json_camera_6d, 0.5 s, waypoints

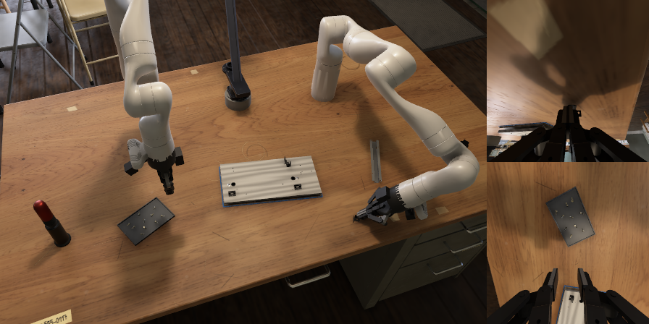R -210 59 1164, 0 64 77, -31 -73 61, 30. L 368 155 1269, -60 43 68, -17 76 -63, 0. Camera 1109, 0 -63 -77
{"right": {"position": [-0.210, 0.059, 1.164], "rotation": [-0.951, 0.238, -0.196, -0.308, -0.734, 0.605], "gripper": 0.030}, "left": {"position": [0.368, 0.155, 1.269], "rotation": [0.785, 0.488, 0.382, -0.167, 0.760, -0.628], "gripper": 0.000}}

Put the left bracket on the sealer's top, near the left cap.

{"right": {"position": [-0.210, 0.059, 1.164], "rotation": [-0.951, 0.238, -0.196, -0.308, -0.734, 0.605], "gripper": 0.030}, "left": {"position": [0.343, 0.117, 1.244], "rotation": [0.691, 0.690, 0.217, -0.302, 0.549, -0.780], "gripper": 0.000}}
